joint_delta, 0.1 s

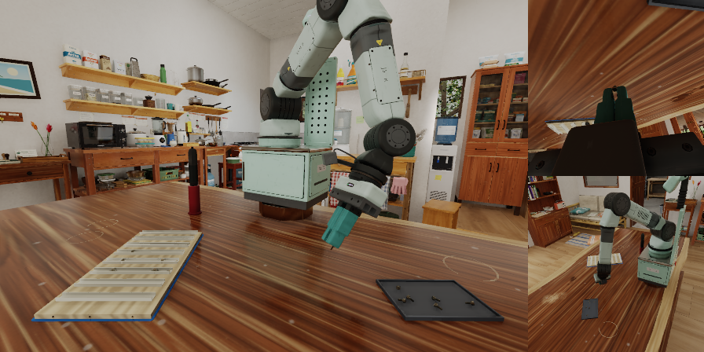R joints -56 53 6 114 -66 39 -20, 299 271 75, 41 -32 -86, 62 78 1, 5. Camera 739 405 270, -82 -55 -16, -56 83 1

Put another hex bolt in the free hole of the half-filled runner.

R585481514518562466484499
